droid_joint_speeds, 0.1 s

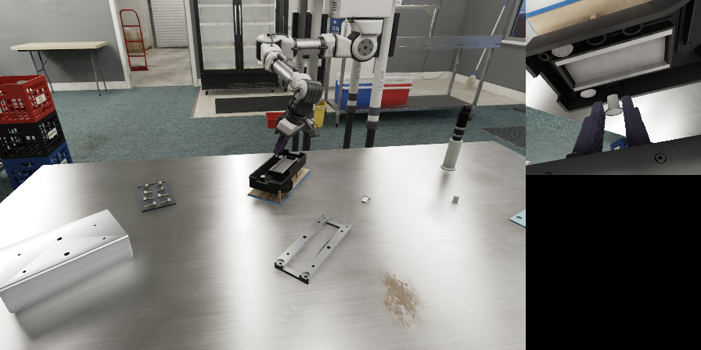R joints 94 91 -103 112 71 -98 145, 539 -364 95, -24 -34 -91, 80 -60 1, 22. Torso joints 661. Base. Camera 1506 -524 520, -88 10 -47, 11 99 -1

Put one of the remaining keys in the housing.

[-0.04, -0.02, -0.01, -0.05, -0.02, 0.01, -0.01, 0.82, 0.000, 0.000, 0.000, 0.00]
